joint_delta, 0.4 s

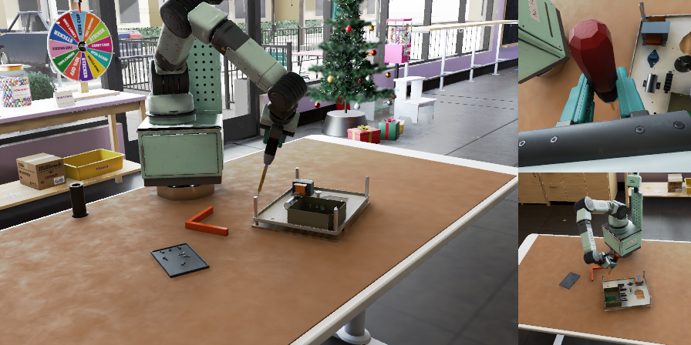R joints -13 54 40 92 -3 80 65, 261 277 231, -71 -10 -70, 13 95 -28, 31. Camera 1654 178 572, -95 4 -30, 5 100 -2

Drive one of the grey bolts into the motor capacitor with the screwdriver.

R514567555487538491399469
